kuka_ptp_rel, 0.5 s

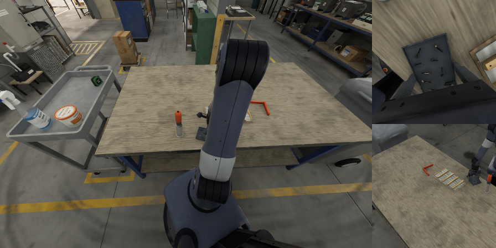R joints 35 34 115 1 32 -84, 330 -188 19, 0 0 -100, 75 -67 0, 96. Torso joints 430. Base. Camera 8 121 688, 55 -25 -80, -42 -91 0

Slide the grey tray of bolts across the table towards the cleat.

PTP_REL {A1 9.06, A2 1.03, A3 -2.99, A4 -0.54, A5 2.01, A6 -23.78}
GRIP(79.8)
